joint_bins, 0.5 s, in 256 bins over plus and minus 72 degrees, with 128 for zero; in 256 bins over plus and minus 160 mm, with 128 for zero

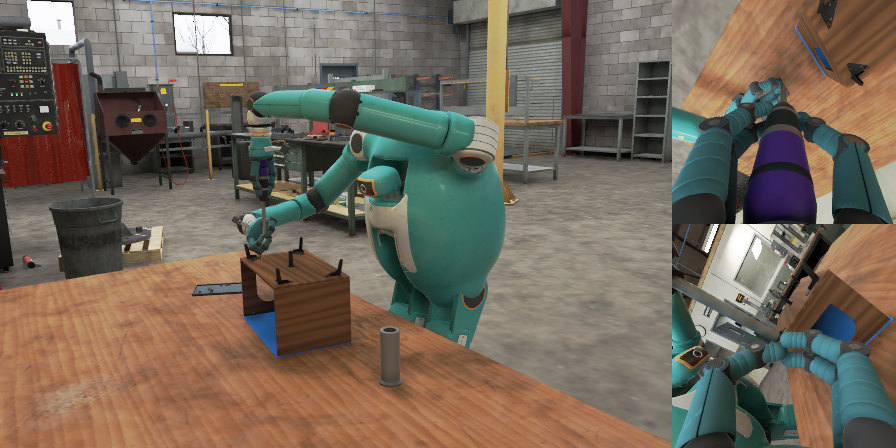R joints 12 51 -14 95 -37 64 -129, 399 -194 940, 17 98 1, 56 -9 -82, 0, tips 0 -5 128, 12 5 129, -12 4 129. L joints 121 4 -78 54 -71 89 116, 406 -200 1076, 2 -3 -100, 77 64 0, 21, tips 0 20 144, 12 -19 146, -12 -18 146. Torso joints 484. Base. Camera 1099 1338 1319, -51 -84 -20, -85 52 -3

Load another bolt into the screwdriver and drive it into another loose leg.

128 128 128 128 128 128 128 0 128 128 128 128 128 128 128 128 128 129 128 128 127 128 129 128 12 128 128 128 128 128 128 128 128 128 128 128 128 128
